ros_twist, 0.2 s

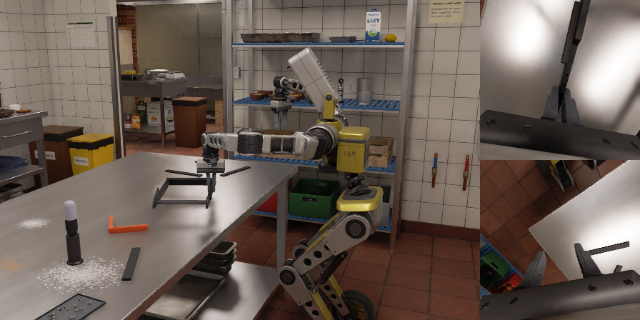R 335 -265 236, 0 -1 -100, 34 94 -1, 50. L 453 296 53, 0 0 -100, 94 34 0, 8. Base. Camera -383 2033 653, 37 -90 -24, -93 -38 -1

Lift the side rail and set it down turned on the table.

right_twist: {linear: {x: 0.000, y: 0.000, z: 0.000}, angular: {x: 0.00, y: 0.00, z: 0.00}}
right_gripper: {position: 0.050}
left_twist: {linear: {x: -0.159, y: 0.050, z: 0.000}, angular: {x: -0.01, y: -0.01, z: -0.58}}
left_gripper: {position: 0.000}
cmd_vel: {linear: {x: 0.000, y: 0.000}, angular: {z: 0.00}}
